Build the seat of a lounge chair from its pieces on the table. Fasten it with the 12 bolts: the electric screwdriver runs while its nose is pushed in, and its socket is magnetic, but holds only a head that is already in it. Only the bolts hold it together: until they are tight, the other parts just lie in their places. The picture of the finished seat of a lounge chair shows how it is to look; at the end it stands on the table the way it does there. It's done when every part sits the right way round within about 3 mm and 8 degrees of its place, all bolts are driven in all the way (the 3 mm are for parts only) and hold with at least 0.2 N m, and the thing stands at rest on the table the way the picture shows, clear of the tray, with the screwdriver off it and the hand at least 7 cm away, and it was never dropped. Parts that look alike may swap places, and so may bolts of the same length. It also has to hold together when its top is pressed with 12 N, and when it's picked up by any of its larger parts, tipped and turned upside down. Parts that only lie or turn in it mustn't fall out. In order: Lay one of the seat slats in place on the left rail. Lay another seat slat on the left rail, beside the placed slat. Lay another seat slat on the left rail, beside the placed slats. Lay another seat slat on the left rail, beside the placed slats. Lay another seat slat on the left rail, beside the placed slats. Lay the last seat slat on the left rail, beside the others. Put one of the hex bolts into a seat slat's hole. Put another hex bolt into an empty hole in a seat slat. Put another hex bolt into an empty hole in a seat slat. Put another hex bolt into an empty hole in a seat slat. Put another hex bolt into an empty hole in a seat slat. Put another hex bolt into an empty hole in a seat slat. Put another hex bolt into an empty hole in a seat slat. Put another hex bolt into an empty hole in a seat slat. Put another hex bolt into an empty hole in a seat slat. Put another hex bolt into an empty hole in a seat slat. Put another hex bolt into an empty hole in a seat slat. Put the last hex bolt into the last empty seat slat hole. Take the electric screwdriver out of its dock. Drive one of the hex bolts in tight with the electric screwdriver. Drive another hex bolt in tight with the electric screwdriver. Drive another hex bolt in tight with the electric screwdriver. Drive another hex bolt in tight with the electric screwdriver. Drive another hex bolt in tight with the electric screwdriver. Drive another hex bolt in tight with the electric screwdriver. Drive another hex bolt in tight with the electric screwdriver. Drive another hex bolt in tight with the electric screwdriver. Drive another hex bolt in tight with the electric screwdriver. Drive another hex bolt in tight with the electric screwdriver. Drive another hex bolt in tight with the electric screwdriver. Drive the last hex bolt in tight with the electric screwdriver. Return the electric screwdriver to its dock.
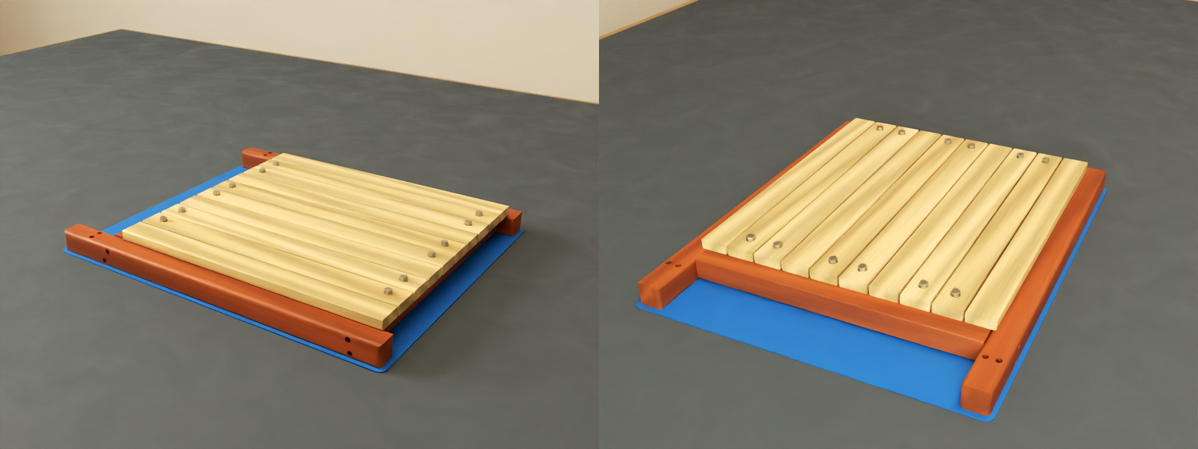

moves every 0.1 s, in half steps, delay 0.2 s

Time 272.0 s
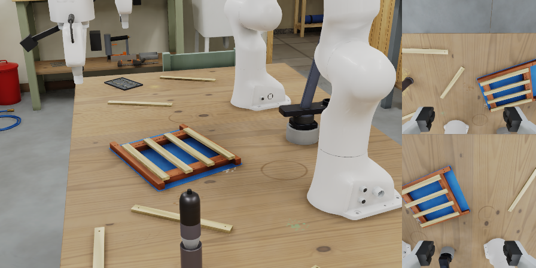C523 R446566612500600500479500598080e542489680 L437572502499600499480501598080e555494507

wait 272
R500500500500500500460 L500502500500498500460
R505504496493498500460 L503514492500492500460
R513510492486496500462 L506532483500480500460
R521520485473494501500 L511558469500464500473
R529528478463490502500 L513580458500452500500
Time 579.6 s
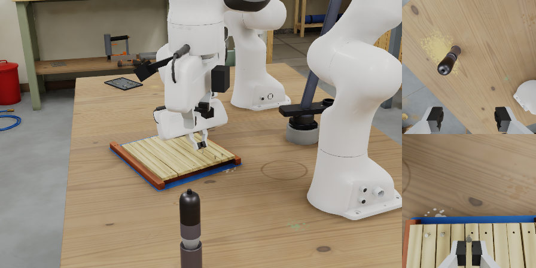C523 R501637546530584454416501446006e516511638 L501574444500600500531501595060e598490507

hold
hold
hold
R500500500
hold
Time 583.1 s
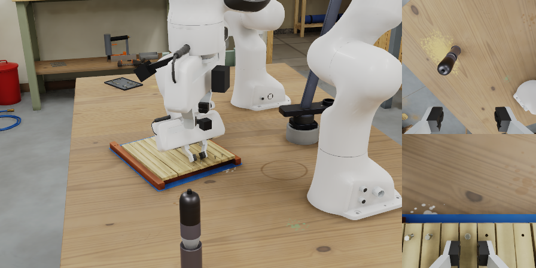C523 R500645546530584454416500445020e507517637 L501574444500600500531500595060e598490507

hold
hold
hold
hold
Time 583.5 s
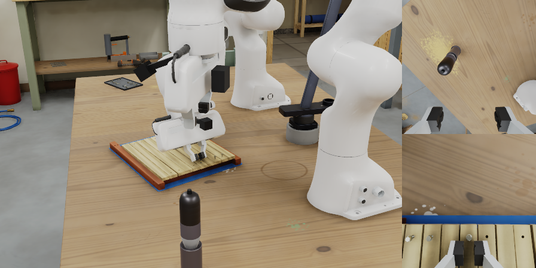C523 R500645546530584454416500445011e507517637 L501574444500600500531500595060e598490507

hold
hold
hold
hold
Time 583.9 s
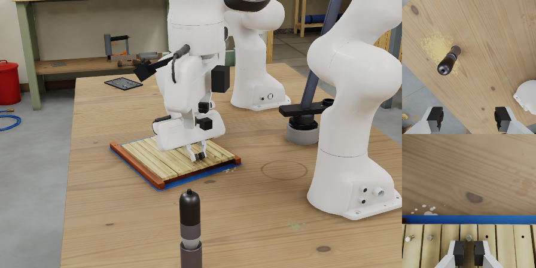C523 R500645546530583454416500445011e507517637 L501574444500600500531500595060e598490507

hold
hold
hold
hold
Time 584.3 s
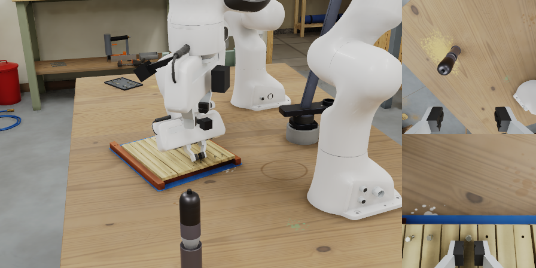C523 R500645546530583454416500445011e507517637 L501574444500600500531500595060e598490507

hold
hold
hold
hold
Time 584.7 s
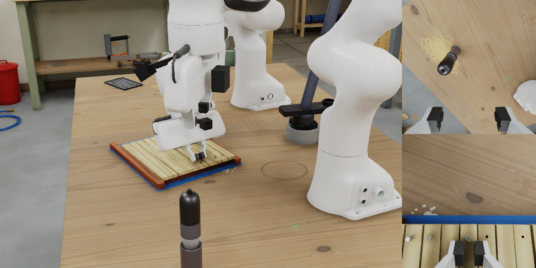C523 R500645546530583454416500445011e507517637 L501574444500600500531500595060e598490507

hold
hold
hold
hold
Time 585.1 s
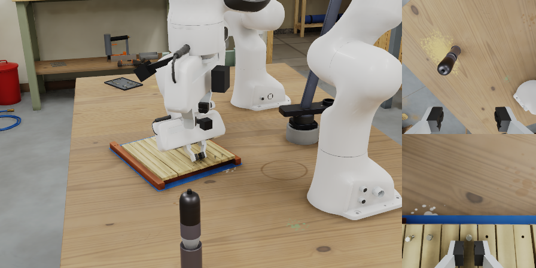C523 R500645546530583454416500445011e507517637 L501574444500600500531500595060e598490507

hold
hold
hold
hold
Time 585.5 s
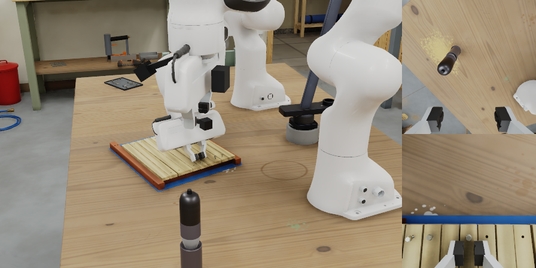C523 R500645546530583454416500445011e507517637 L501574444500600500531500595060e598490507

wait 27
R500498500
R502492501
R501484503500502500500
R497474512504510498500
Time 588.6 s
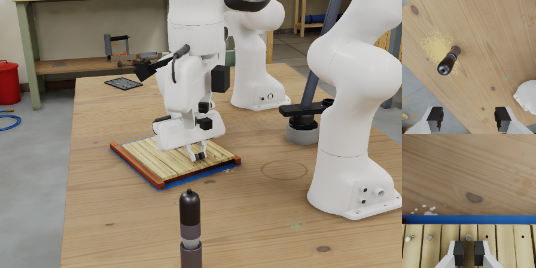C523 R500645546530583454416500445011e507517637 L501574444500600500531500595060e598490507

R490466529507522493500
R477468557512540489500
R465478587515554484500
R461488601516560482500
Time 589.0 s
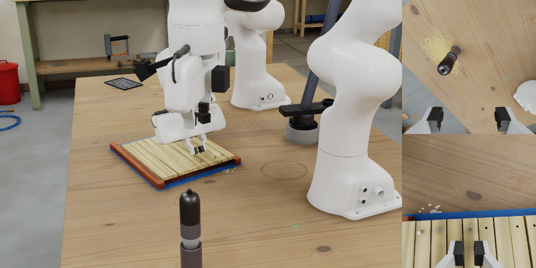C523 R499639549528584454412503452011e510512640 L501574444500600500531500595060e598490507

R459492602515562481500
R463498605513562480500
R463500607513562480500
R464504606510562480500
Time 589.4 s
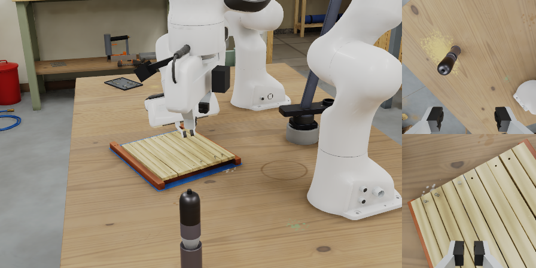C523 R491636568519586453402517493011e514504649 L501574444500600500531500595060e598490507

R464506603509562479500
R462506606506564480500
R459504607506564480500
R461504608503564481500
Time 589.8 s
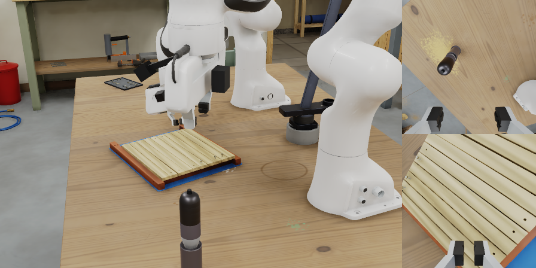C523 R484636590509587452412530538011e517499657 L501574444500600500531500595060e598490507

R462504606501564479500
R463502605499564480500
R461500604499562480500
R461500604496562481500
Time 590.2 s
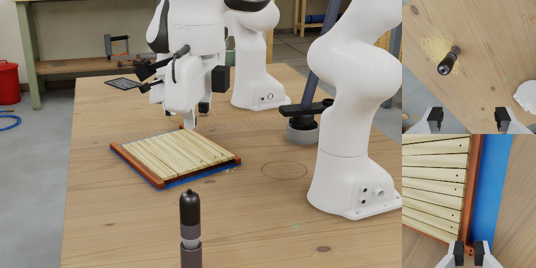C523 R476637612499587452444540573011e519496664 L501574444500600500531500595060e598490507

R459500602493562481500
R459502602493562481500
R458500604491562480500
R462500606489562481500
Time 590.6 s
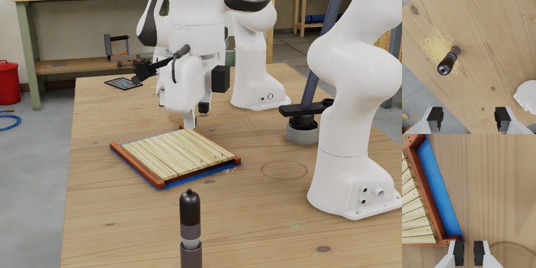C523 R467637634489587451489548587011e520494671 L501574444500600500531500595060e598490507

R462500606486562481500
R462502606486562481500
R463502605483562482500
R464502606481560481500
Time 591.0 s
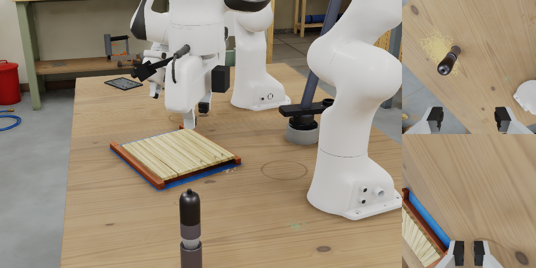C523 R459637655480585451534553578011e519494678 L501574444500600500531500595060e598490507

R463502607480560482500
R463502607479560481500
R463502607478560483500
R463504607476558482500
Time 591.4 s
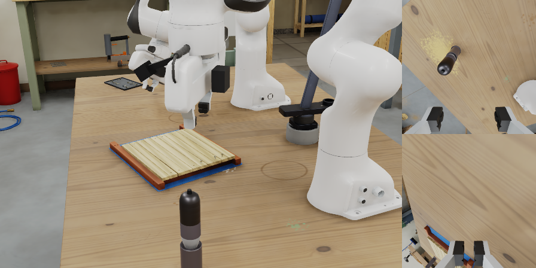C523 R451637678470582451571553546011e515495685 L501574444500600500531500595060e598490507

R463504607473558483500
R464502606470556483500
R466500604470556483500
R467502602469556482500
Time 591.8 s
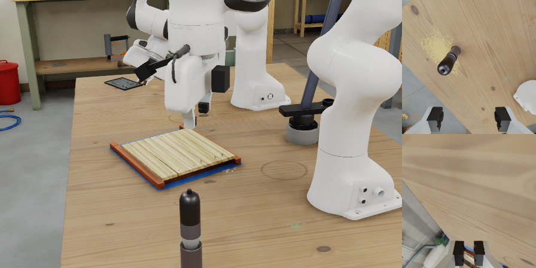C523 R443638700460578452589546502011e510498693 L501574444500600500531500595060e598490507

R464504603468556484500
R463506605465554484500
R462510602465552484500
R469524592465548484500
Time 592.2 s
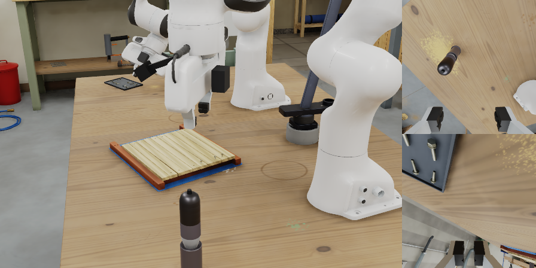C523 R436639721451573453585529457011e504503701 L501574444500600500531500595060e598490507

R472540575468542486500
R484542547478528493500
R492532516489514498500
R496516499
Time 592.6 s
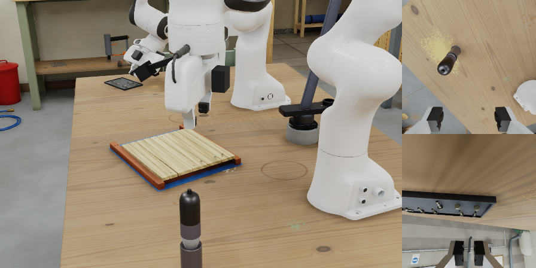C523 R429643741444568453567504426011e497511710 L501574444500600500531500595060e598490507

hold
hold
hold
hold
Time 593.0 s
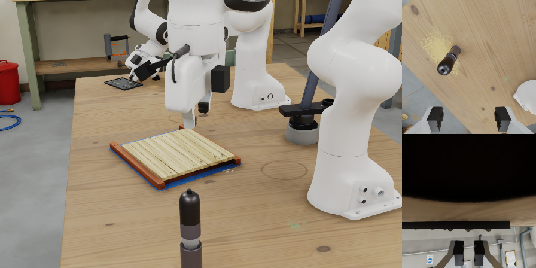C523 R428648743442566453562499422011e494515713 L501574444500600500531500595060e598490507

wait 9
R500502500
R500506500500496500500
R500510500500492500500
R501512503
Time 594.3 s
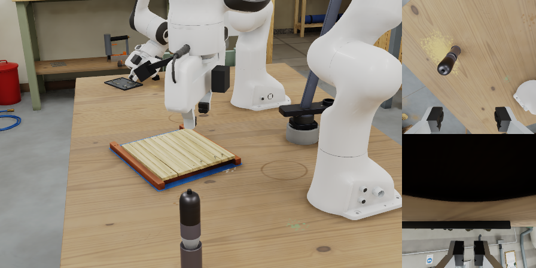C523 R428648743442566453562500422011e494515713 L501574444500600500531500595060e598490507

R502512501
R500510500
hold
hold
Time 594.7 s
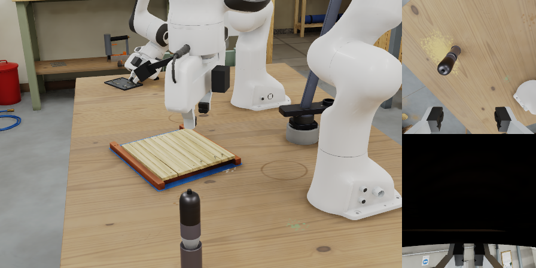C523 R428650743443566451565500424011e492517714 L501574444500600500531500595060e598490507

hold
hold
hold
R500500500500500500489
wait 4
